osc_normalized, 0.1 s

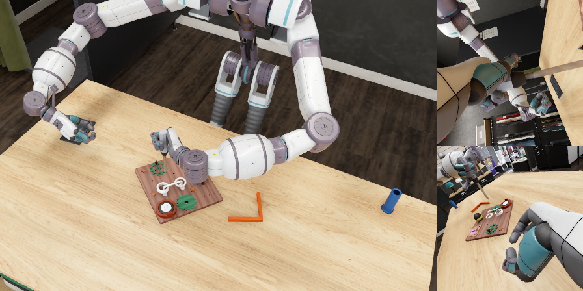R 602 -384 884, -62 55 -56, 69 72 -6, 3, tips 24 42 134, 27 75 135, 8 54 93. L 671 -92 1029, 23 -93 -29, 95 28 -15, 0, tips 81 -119 97, 31 -42 82, 8 -45 74. Base. Camera 1550 543 2149, -64 -26 -72, -42 90 5

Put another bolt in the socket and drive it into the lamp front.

[-0.039, -0.104, -0.005, -0.066, -0.088, 0.042, 0.95, 0.000, 0.000, 0.000, 0.000, 0.000, 0.000, 0.000, 0.000, 0.000, 0.090, 0.094, -0.029, -0.004, -0.003, 0.039, 1.00, 0.000, 0.000, 0.000, 0.000, 0.000, 0.000, 0.000, 0.000, 0.000, 0.000, 0.000, 0.000]
